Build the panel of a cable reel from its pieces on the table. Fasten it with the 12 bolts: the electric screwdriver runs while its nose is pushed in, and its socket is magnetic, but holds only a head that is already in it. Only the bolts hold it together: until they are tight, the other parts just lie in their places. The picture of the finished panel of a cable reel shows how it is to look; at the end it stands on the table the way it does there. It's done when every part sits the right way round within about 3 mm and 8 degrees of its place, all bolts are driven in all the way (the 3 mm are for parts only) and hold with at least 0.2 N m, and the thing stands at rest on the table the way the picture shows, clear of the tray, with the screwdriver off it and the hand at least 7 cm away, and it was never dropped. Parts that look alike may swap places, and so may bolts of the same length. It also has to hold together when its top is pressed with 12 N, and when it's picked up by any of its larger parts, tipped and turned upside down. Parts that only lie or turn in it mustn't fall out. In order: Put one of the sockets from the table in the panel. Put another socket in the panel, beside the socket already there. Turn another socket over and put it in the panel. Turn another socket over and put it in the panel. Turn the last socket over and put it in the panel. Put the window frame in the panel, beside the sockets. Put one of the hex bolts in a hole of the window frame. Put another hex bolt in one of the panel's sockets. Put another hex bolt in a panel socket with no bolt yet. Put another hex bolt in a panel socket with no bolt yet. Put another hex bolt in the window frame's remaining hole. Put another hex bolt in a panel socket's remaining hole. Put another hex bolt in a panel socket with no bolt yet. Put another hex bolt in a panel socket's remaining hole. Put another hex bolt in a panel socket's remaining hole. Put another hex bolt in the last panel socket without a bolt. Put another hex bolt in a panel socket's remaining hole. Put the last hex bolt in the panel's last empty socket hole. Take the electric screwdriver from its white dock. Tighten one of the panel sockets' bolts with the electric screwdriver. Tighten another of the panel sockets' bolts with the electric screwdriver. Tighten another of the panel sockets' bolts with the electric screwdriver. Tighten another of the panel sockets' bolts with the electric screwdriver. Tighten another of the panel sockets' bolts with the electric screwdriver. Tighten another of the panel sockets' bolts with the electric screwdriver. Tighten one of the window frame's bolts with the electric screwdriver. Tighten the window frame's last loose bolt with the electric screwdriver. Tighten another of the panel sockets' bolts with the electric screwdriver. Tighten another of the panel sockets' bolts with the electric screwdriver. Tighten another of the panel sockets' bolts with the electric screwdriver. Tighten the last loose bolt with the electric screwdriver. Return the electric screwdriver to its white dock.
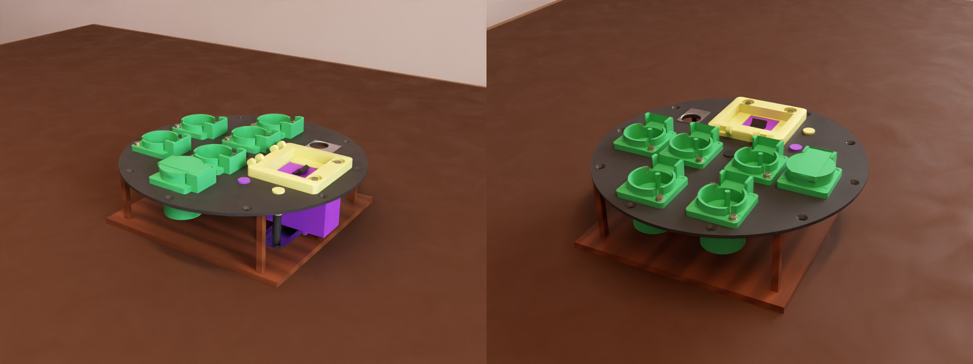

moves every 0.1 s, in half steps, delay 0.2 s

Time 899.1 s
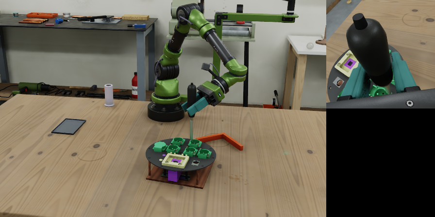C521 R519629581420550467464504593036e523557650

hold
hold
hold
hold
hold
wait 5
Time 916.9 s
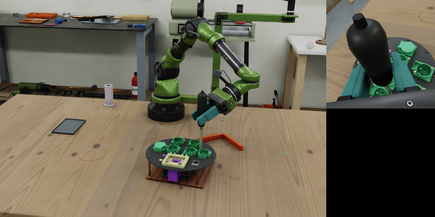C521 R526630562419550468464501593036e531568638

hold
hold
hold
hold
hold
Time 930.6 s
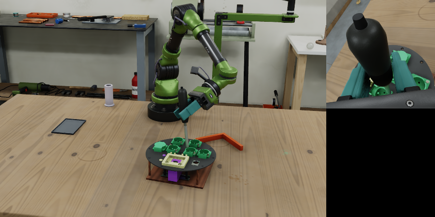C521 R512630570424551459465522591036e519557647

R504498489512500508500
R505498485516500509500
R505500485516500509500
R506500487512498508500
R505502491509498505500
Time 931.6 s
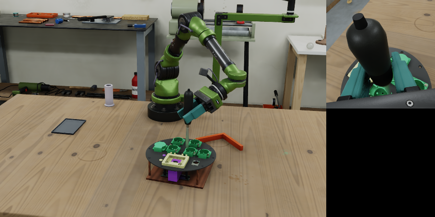C521 R515629565419550469464501593036e524563641

hold
hold
hold
hold
hold
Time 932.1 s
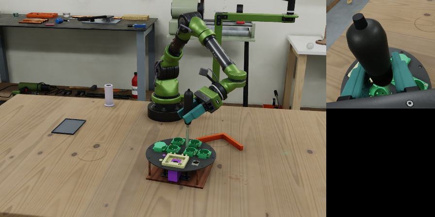C521 R515629565419550469464501593036e524563641

hold
hold
hold
hold
hold
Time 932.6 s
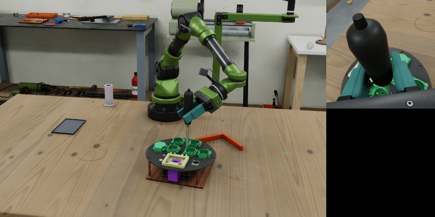C521 R515629565419550469464501593036e524563641

hold
hold
hold
hold
R499504502
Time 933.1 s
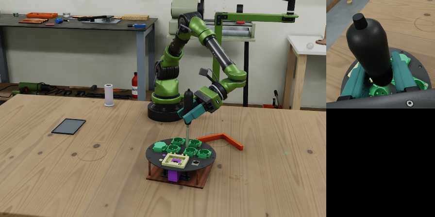C521 R515629565419550469464501593036e524563641

R500506500
R500508500
R500508500
R499508502
hold
R500506500
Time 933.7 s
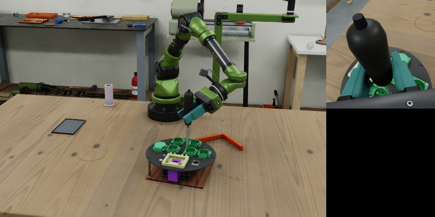C521 R515630565419550469464501593036e524563640

hold
R500506500
R500508500
R500510500
R500510500
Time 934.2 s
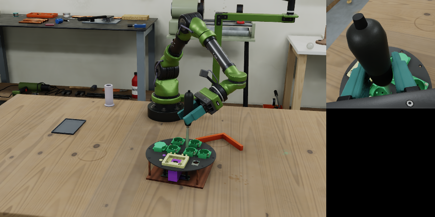C521 R515630565419550469464500593036e524564640

R500510500
R500510500
R499510502
hold
hold
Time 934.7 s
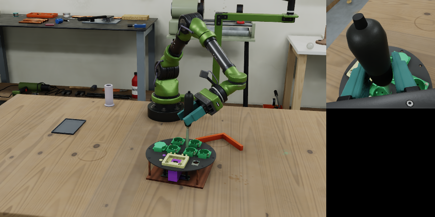C521 R515631565419550469464500593036e525564640

hold
hold
hold
hold
hold
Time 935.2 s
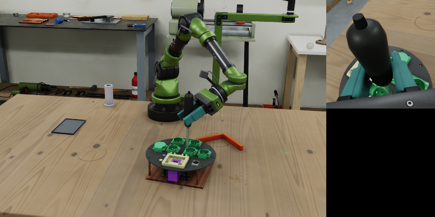C521 R515631565419550469464501593036e525564640

R499508502
R499510502
hold
hold
hold
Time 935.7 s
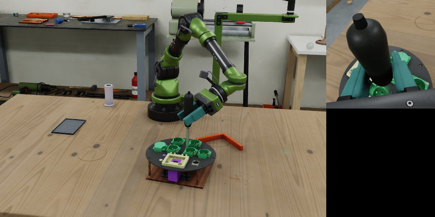C521 R515631565419550468464501593036e525564640

hold
hold
R500510500
hold
hold
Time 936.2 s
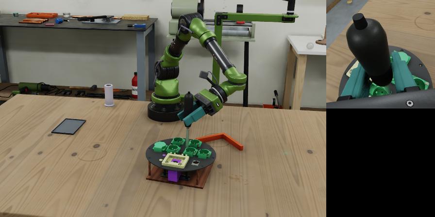C521 R515632565419550468464501593036e525564640

R497510501
hold
hold
hold
hold
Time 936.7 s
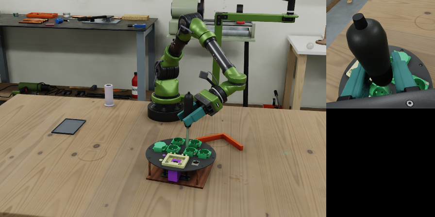C521 R515632565419550469464501593036e525564640

hold
hold
hold
hold
hold
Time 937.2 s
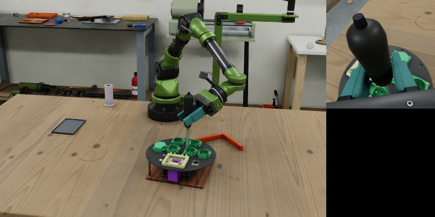C521 R515632565420550468463501593036e524564640

hold
hold
hold
hold
hold
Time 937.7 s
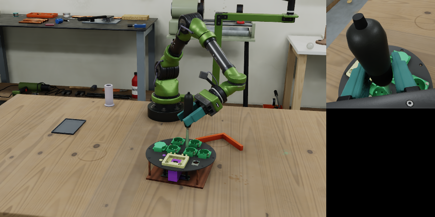C521 R515632565419550468464501593036e525564640

hold
hold
hold
hold
hold
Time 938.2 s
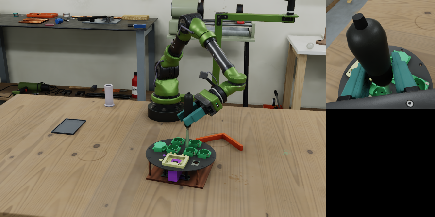C521 R515632565419550469464501593036e525564640

hold
hold
hold
hold
hold
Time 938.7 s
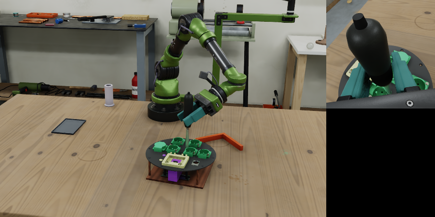C521 R515632565419550469464501593036e525564640

hold
hold
hold
hold
hold
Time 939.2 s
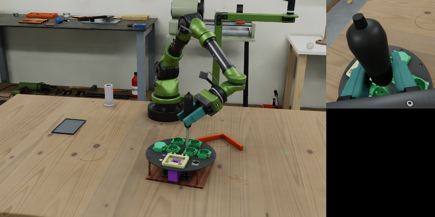C521 R515632565419550469464501593036e525564640

hold
hold
hold
hold
hold
